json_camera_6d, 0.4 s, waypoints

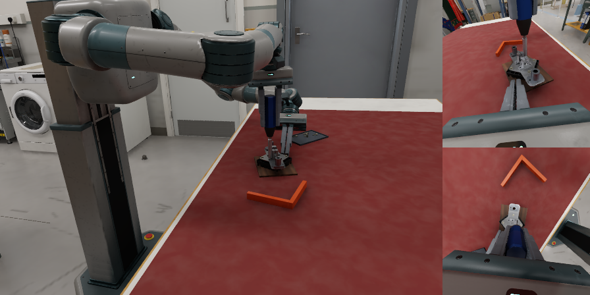R 152 -80 1035, 6 92 38, -100 7 0, 34. L 223 18 1156, -20 80 -56, -96 -5 28, 3. Base. Camera 488, -6 -92 -38
{"right": {"position": [0.152, -0.080, 1.035], "rotation": [0.029, 0.377, -0.926, -0.998, 0.070, -0.003], "gripper": 0.034}, "left": {"position": [0.223, 0.018, 1.156], "rotation": [-0.194, -0.597, -0.778, -0.960, -0.048, 0.277], "gripper": 0.003}, "base": [0.000, 0.000, 0.000]}

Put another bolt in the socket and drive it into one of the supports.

{"right": {"position": [0.153, -0.081, 1.033], "rotation": [0.027, 0.379, -0.925, -0.998, 0.063, -0.003], "gripper": 0.024}, "left": {"position": [0.222, 0.025, 1.159], "rotation": [-0.192, -0.583, -0.789, -0.960, -0.056, 0.275], "gripper": 0.007}, "base": [0.000, 0.000, 0.000]}
